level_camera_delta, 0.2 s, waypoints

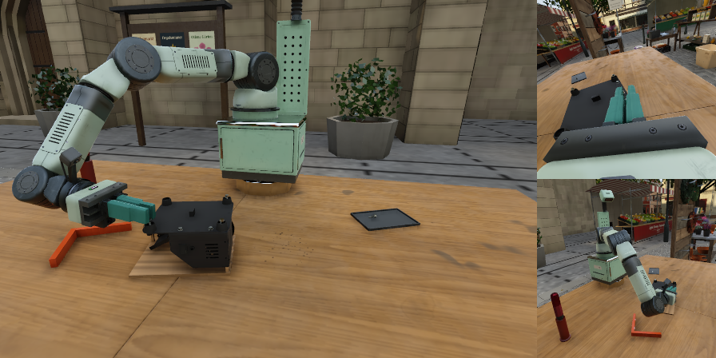R -222 224 471, 96 12 -25, -25 2 -97, 8. Camera 353, 0 32 95, 100 0 0

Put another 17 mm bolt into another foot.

R499501501500500501492
